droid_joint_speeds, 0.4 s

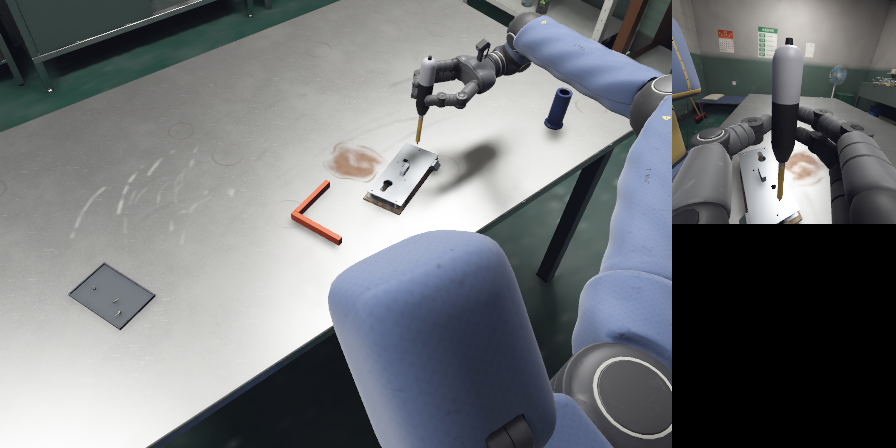R joints 96 57 -115 55 -52 104 112, 838 -518 199, -8 100 -2, 100 8 1, 25, tips 0 -24 176, 15 23 177, -15 23 177. Torso joints 528. Base. Camera -23 142 997, 58 -30 -76, -46 -89 0

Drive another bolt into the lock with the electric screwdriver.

[-0.06, -0.01, 0.01, -0.07, 0.01, 0.03, 0.01, 0.93, 0.000, 0.000, 0.000, 0.000, 0.000, 0.000, 0.000, 0.000, 0.000, 0.000, 0.000, 0.000, 0.000]
